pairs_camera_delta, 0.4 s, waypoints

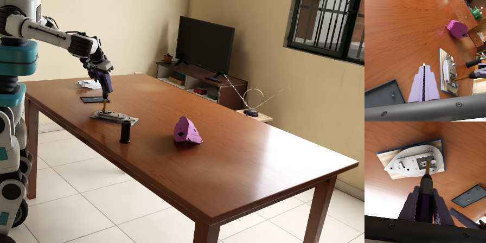R -374 -165 2145, 14 75 65, -82 -28 50, 29. L -398 -174 2367, 59 74 -33, 10 -47 -88, 2. Base. Camera 726, 12 -94 -32

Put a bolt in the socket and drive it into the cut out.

R: position x=-1 y=+5 z=+1 rotation rx=+0.6 ry=+0.3 rz=-0.5 grip=-10 | L: position x=+13 y=-17 z=-31 rotation rx=+9.1 ry=+15.0 rz=-20.0 grip=-2 | base forward=+0 left=+0 turn_left=+0.0
